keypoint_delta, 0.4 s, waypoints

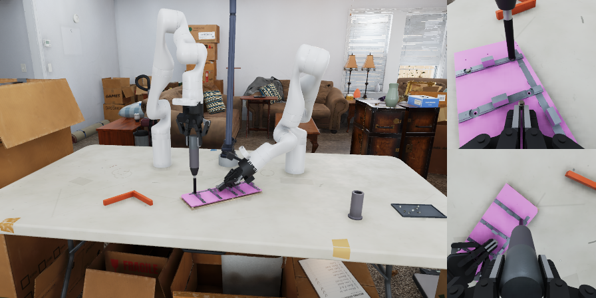R -111 306 1179, 0 100 1, -92 -1 39, 37. L -1 503 1209, -79 61 -10, -12 0 99, 2. Camera 542, 0 28 96, 100 0 0

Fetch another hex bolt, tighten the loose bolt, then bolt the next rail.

R500508500466501514534501485 L500504500501501495500502504
